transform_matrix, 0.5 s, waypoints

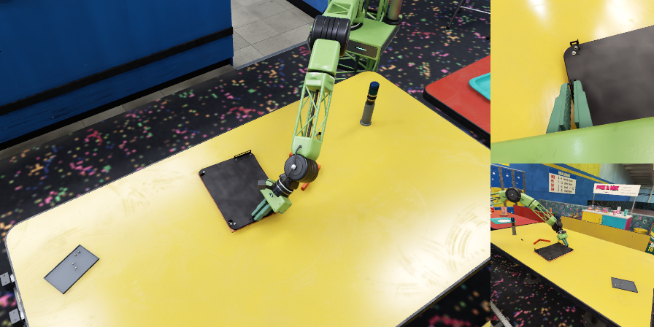R 1216 168 780, 60 -40 -70, -52 -85 4, 8. Base. Camera 1930 614 1971, -57 -37 -73, -52 85 -3
matrix: 0.608 -0.522 0.598 1.216 -0.341 -0.852 -0.397 0.168 0.717 0.038 -0.697 0.780; gripper: 0.008
base: 0.000 0.000 0.000

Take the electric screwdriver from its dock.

matrix: 0.609 -0.522 0.597 1.215 -0.342 -0.852 -0.397 0.170 0.716 0.038 -0.697 0.805; gripper: 0.009
